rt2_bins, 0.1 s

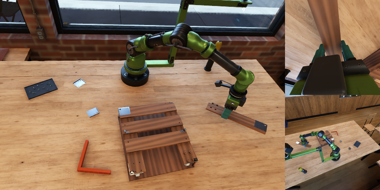R 351 413 84, 4 5 -100, 79 -62 0, 55. Camera 837 -120 778, -66 14 -74, 12 99 8

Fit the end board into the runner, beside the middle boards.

0 136 118 129 129 127 107 130
